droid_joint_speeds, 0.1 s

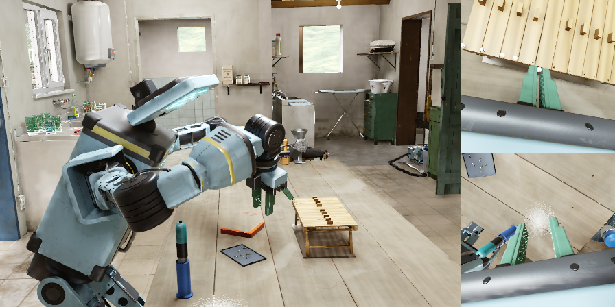R joints 131 66 -80 99 -65 99 -2, 476 -337 1064, -1 33 -94, 65 -71 -26, 32. L joints 128 43 -104 109 -121 67 77, 608 188 926, 59 -2 -81, 1 -100 4, 6. Torso joints 379. Base. Camera 412 -1387 1416, -1 98 -20, 100 1 -3

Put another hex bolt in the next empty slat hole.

[0.00, 0.00, 0.00, 0.00, 0.00, 0.00, 0.00, 0.71, -0.15, 0.01, -0.07, -0.03, -0.30, -0.09, 0.03, 1.00, 0.000, 0.000, 0.000, 0.00]
